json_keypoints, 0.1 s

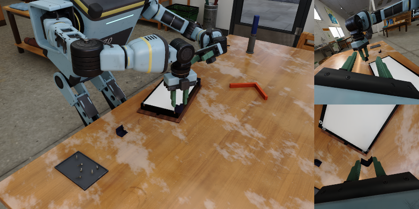R 556 -110 90, 0 2 -100, 54 84 1, 36. L 519 84 184, 0 -100 0, -87 0 -50, 56. Base. Camera 1005 -856 645, -50 67 -55, 80 59 0
{"right": {"points": [556.1, -112.1, 209.8, 541.0, -133.9, 89.4, 571.1, -86.6, 90.1]}, "left": {"points": [518.7, 203.6, 183.7, 486.2, 83.4, 164.9, 552.2, 83.8, 202.9]}, "base": [0.0, 0.0, 0.000]}

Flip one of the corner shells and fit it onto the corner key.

{"right": {"points": [554.5, -111.0, 196.2, 539.8, -133.5, 76.1, 569.0, -87.6, 76.3]}, "left": {"points": [518.8, 203.6, 184.0, 486.3, 83.4, 165.2, 552.3, 83.8, 203.2]}}
